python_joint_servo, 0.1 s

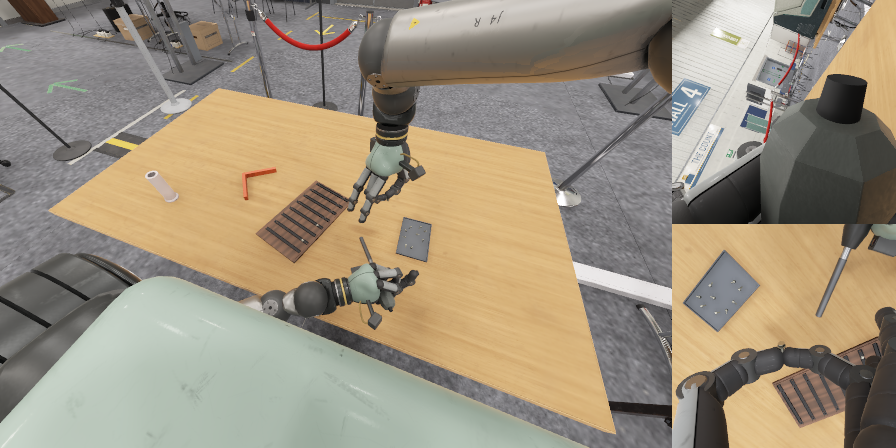R joints 123 -9 -121 78 -72 46 30, 498 41 227, -14 -14 -98, -77 63 2, 0, tips 0 -9 129, 23 82 143, 0 6 130, -23 82 143. L joints -15 34 -42 130 -6 1 29, 365 -67 158, 54 -84 8, -19 -21 -96, 0, tips 0 -1 139, 23 33 50, 0 17 77, -23 33 50. Torso joints 680. Base. Head 20 55. Camera 121 27 636, 54 20 -82, 35 -94 0
right.servo_j([2.141, -0.156, -2.104, 1.369, -1.255, 0.798, 0.527])
right.gripper.move(0.000)
right.move_thumb(0.000, -0.009, 0.129)
right.move_index(0.023, 0.082, 0.143)
right.move_middle(0.000, 0.006, 0.130)
right.move_ring(-0.023, 0.082, 0.143)
left.servo_j([-0.260, 0.586, -0.730, 2.264, -0.101, 0.013, 0.511])
left.gripper.move(0.000)
left.move_thumb(0.000, -0.001, 0.139)
left.move_index(0.023, 0.033, 0.050)
left.move_middle(0.000, 0.017, 0.077)
left.move_ring(-0.023, 0.033, 0.050)
torso.move(0.680)
base.move(0.000, 0.000, 0.000)
head.move(0.354, 0.959)

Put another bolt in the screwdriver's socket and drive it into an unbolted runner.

right.servo_j([2.038, -0.182, -2.087, 1.342, -1.232, 0.722, 0.742])
right.move_thumb(0.000, -0.007, 0.127)
right.move_index(0.023, 0.082, 0.144)
right.move_middle(0.000, 0.001, 0.127)
left.servo_j([-0.236, 0.565, -0.799, 2.206, -0.108, -0.020, 0.276])
left.move_thumb(0.000, -0.017, 0.131)
left.move_index(0.022, -0.012, 0.020)
left.move_middle(0.001, -0.010, 0.021)
left.move_ring(-0.022, -0.014, 0.020)
torso.move(0.681)
